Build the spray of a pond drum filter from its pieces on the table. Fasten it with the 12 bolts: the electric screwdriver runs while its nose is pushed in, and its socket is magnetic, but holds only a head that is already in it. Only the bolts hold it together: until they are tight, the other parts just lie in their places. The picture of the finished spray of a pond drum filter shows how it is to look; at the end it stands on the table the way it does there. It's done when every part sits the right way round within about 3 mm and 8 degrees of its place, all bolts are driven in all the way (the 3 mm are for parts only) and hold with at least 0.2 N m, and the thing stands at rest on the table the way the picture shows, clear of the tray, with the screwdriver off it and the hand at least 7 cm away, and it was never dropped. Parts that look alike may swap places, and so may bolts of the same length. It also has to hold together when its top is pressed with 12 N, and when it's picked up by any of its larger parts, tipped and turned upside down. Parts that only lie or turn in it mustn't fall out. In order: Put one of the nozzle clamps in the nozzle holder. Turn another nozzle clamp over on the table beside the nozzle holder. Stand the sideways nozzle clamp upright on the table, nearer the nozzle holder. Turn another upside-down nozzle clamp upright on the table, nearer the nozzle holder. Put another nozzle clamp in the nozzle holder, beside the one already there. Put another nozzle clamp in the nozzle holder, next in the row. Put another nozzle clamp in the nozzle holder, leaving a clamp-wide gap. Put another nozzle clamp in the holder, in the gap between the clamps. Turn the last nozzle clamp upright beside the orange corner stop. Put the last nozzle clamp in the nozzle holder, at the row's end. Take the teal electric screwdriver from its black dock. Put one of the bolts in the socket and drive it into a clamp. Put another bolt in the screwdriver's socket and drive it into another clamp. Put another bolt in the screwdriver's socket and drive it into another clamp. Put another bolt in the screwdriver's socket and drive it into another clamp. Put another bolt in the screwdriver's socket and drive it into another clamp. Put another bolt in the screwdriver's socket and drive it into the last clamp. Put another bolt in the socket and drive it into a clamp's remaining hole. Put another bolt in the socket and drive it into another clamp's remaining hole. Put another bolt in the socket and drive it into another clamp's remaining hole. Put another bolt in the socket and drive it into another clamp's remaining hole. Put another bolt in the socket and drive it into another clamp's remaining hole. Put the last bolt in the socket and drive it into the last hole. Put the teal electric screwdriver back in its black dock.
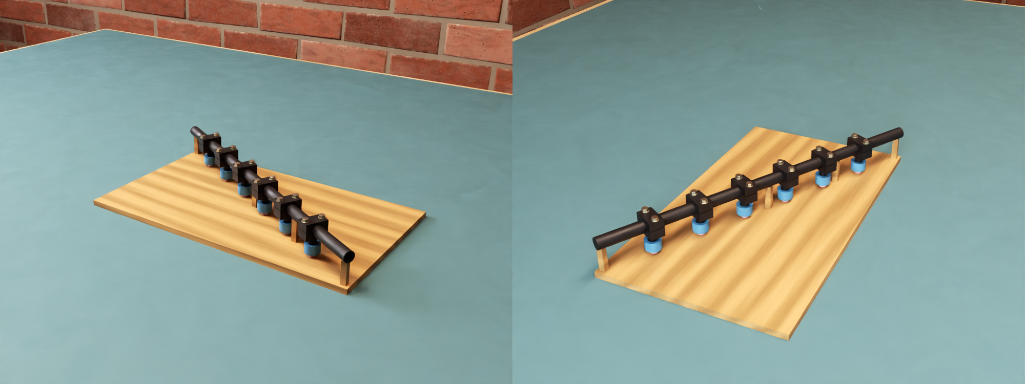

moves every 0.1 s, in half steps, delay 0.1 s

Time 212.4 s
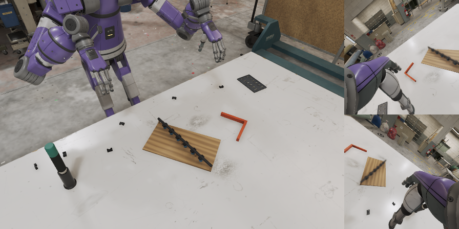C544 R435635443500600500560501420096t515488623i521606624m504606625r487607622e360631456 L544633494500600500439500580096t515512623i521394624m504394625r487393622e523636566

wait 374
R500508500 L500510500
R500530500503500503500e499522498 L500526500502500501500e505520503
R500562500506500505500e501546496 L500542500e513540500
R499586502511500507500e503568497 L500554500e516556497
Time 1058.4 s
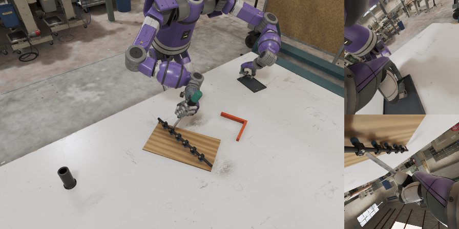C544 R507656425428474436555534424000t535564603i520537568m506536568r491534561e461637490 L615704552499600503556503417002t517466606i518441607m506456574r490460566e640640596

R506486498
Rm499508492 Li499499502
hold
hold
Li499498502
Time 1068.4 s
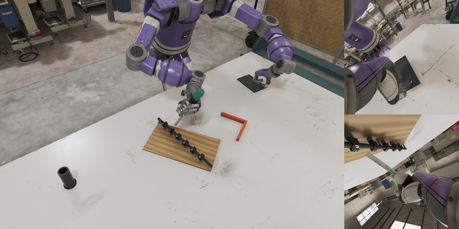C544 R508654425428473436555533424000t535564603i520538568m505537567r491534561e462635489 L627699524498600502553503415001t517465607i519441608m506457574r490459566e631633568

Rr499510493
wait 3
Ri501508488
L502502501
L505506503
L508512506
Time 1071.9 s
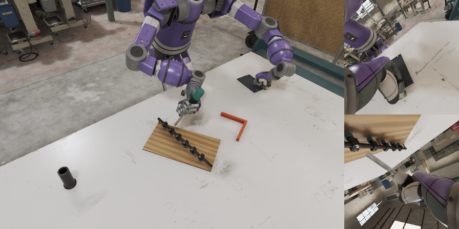C544 R508654425428473436555533424000t535564603i519537568m505537567r490534561e462635489 L630704525499600502553503415000t518464606i519442607m506457574r490459566e630635569

Lt500497499i500503499m500500497r500500497
Rm501508492 Lt499504502i499498502m500500503r500500503
L499500502t499503502i499499502
L497502505t500500501i500502500m500500502r500500502
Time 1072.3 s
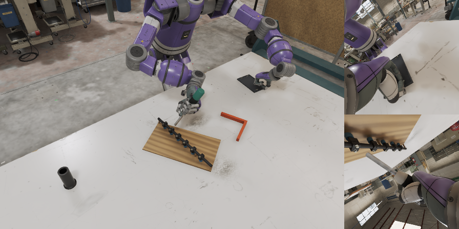C544 R508654425428473436555533424000t535564603i520537568m506537568r490534561e462635489 L630705525498600502553503415000t518461605i519445606m506457571r490459563e630636569

L497504505t501496498i501505497m500500497r500500497
Ri502509489 L495506506t500500501i500499500m500499501r500500501
L497504505r500500502
L499504504t499502502i499497502m500500502
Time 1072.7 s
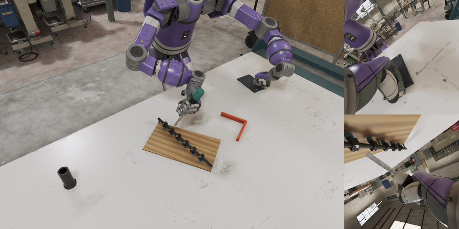C544 R508654425428473436555533424000t535564603i520537568m506537568r490534561e462635489 L629705526499600502553503415000t518460605i519446606m506457572r490460564e631636570

Rm500508492 Lt500502502
Lt500502502
Li500501500
Rm499507492r500509492 Lt500497501i501505500
Ri501509489
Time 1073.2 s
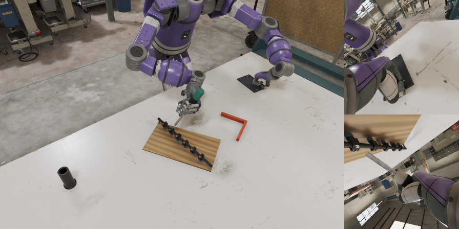C544 R508654425428473436555533424000t535564603i520537568m506537568r490534561e462635489 L629705526499600502553502415000t517461606i519444608m506457574r490459566e631636570

Lt500496501
Lt500500499i500502498r500500499
L500504500t501497498i501504497m500500498r500500497
Lt501496497i501506496m500500497
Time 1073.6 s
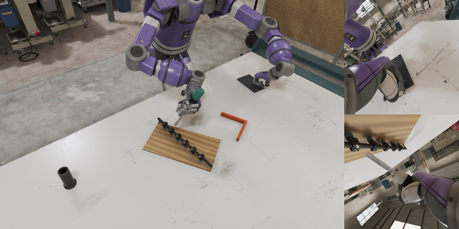C544 R508654425428473436555533424000t535564603i520537568m505536567r491534561e462635489 L629705526499600502553502415000t517459607i519446609m506457574r490459566e631636570

Lt501498499i501504498m500500497r500500497
Lm500500497r500500497
L498500501m500500497
Rm500508493r499510493 L500494500i500503498m500500497r500500497
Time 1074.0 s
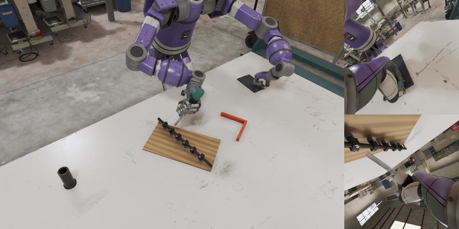C544 R508654425428473436555533424000t535564603i520537568m505536567r491534561e462635489 L629705526499600502553503415000t517459605i520447608m506457570r490459562e631636570

L500488500m500500497r500499498
L500482500t501496498i500504498m500499498r500499498
L500482500m500499498r500499498
Ri500509489 L500482500t501495498i501505498m500499498r500499498
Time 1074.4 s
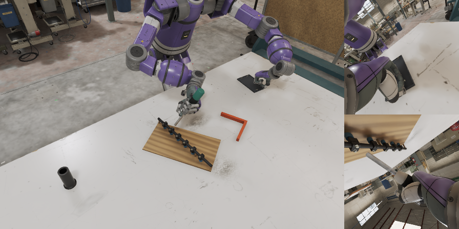C544 R508654425428473436555533424000t535564603i520537568m505537568r491534561e462635489 L629703526499600502553503415000t518460606i519447608m506456567r490458559e632635570

L501486502m500499498r500499498
L501492502m500499498
Lt500495497r500499499
Rm500507492 Lm500500499
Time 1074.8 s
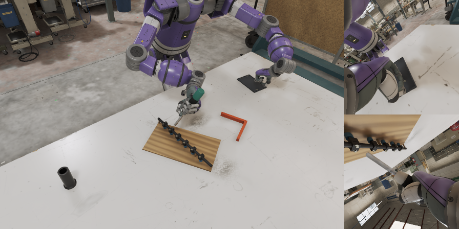C544 R508654425428473436555533424000t535564603i519538568m505537568r491534561e462635489 L629700527499600502553503415000t518460606i520447608m506455564r490457557e633634571

Ri501509489r499509492 Lr500500499
hold
hold
hold
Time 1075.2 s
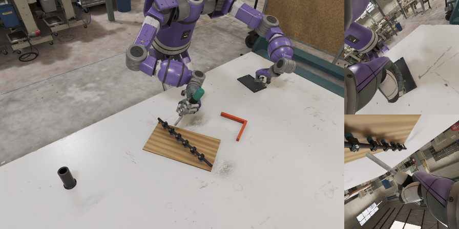C544 R508654425428473436555533424000t535564603i520537568m505536568r490534561e462635489 L629700527498600502553503415000t518460606i520447608m506455563r490457556e633634571

hold
Ri502509489
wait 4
R502500501503498497500 L500496500500502500500
R506500505507494496500 L499494498499504498500
R511500507511490495500 L499492496499506496500
R514502510514488491500 L498492492496508495500i500504497e502482493
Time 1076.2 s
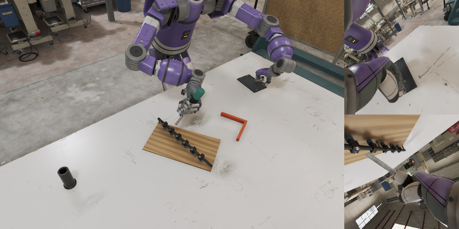C544 R509655425429476433558535426000t535564603i520537568m505536567r490534561e461635489 L629699526499600502551502414000t518460606i520447608m506455563r490457556e633633571

R517502514519484488500 L498492488496514493500
R521504514525480486500i501509489 L497492484495518489500
R524506516527476485500 L495496483492522488500t501495497e496484489
R524506516527476485500 L496498480492524488500
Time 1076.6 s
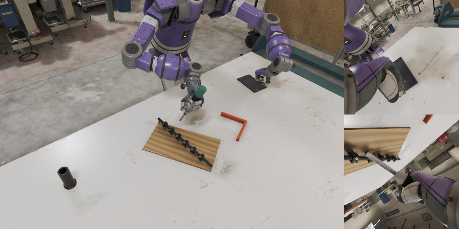C544 R513656428437492423569540440000t535564603i520537568m505536567r490534561e457633490 L628698523506600498541496409000t517460606i519447608m506455563r490457556e632631569

R522506516525478486500 L496500480492526488500
R524506516527476485500 L496502480491526486500
R523504514527476485500 L498500480491526486500
R521504514527476485500 L496500480491524486500
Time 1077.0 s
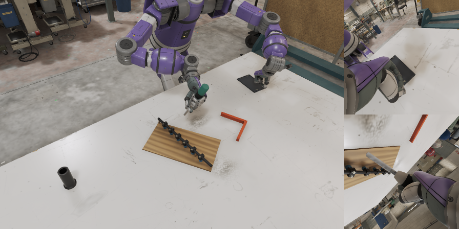C544 R519659431452513413582542461000t535564603i520537568m505536567r490534561e452629492 L628698519514599490523487403000t517460606i519447608m506455563r490457556e631628567

R521504514527476485500 L495500478491526486500
R523504514527476485500 L495500478491526486500
R523506514527478485500 L496500480491524486500
R523506514527476485500 L496500480491524486500
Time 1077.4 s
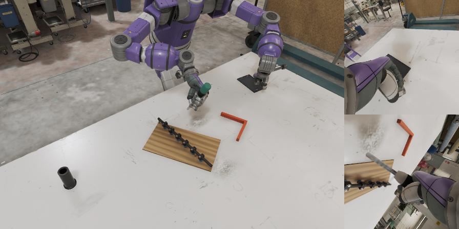C544 R525661434469534411591539483000t535564603i520537568m505536567r490534561e447626494 L627698514521596481502480402000t517460606i519447608m506455563r490457556e630627565

R521506514527476485500i500509489 L491500484492526488500
R526506515527476485500 L483500484491526486500
R532508517528476487500 L471500488490526486500
R540512521527476485500 L460500491491526486500e495492489
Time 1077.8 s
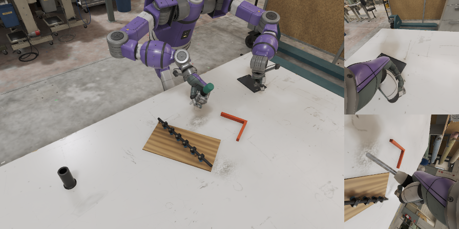C544 R531663437488552415595530505000t535564603i519537568m505536567r490534561e443623496 L625698510526592470482474405000t517460606i519447608m506455563r490457556e630626564

R552518528527478485500m501508493 L448502495492524488500
R562522533527478485500 L438502496492524488500
R570524537527476485500i501509489 L436502497492524488500i501504498
R575528540528476487500e540508479 L432502498491526486500
